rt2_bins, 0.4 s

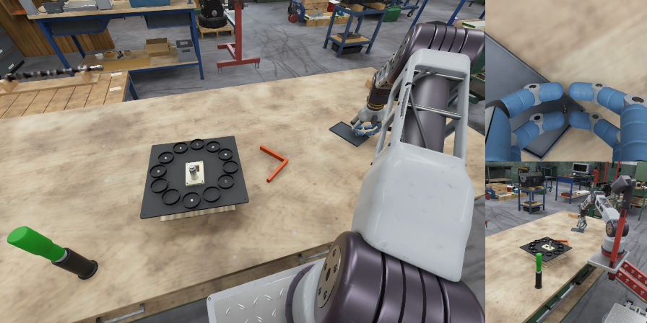R 831 -549 15, 6 -20 -98, -44 -88 15, 5, tips 19 -10 131, 18 11 131, -18 10 131, -18 -10 131. Base. Head -16 48. Camera 290 168 614, 64 -18 -74, -27 -96 0

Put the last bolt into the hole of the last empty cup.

0 131 127 128 125 123 133 245 128 128 128 128 128 128 128 128 128 128 128 128 128 128 128 128 128
